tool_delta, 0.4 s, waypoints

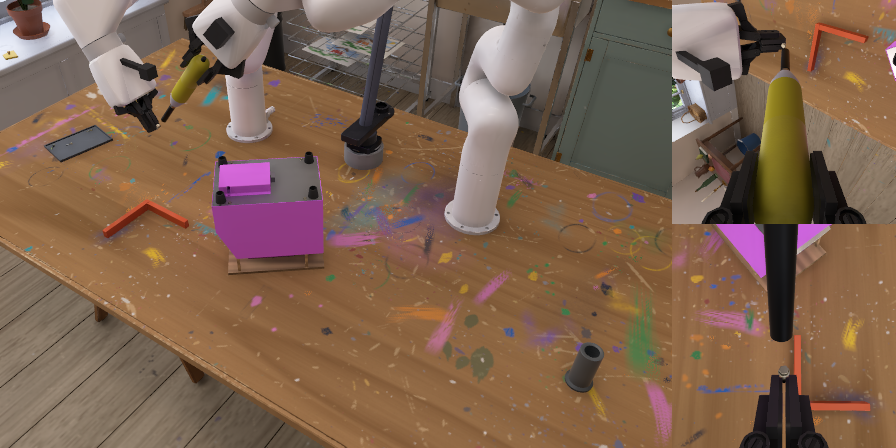R -388 685 1099, 46 84 -30, -55 0 -84, 2. L -239 512 1003, -65 75 10, 68 64 -36, 33. Camera 928, 0 66 75, 100 -1 0

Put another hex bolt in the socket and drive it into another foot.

R503501498500500500498 L500500499501500500467
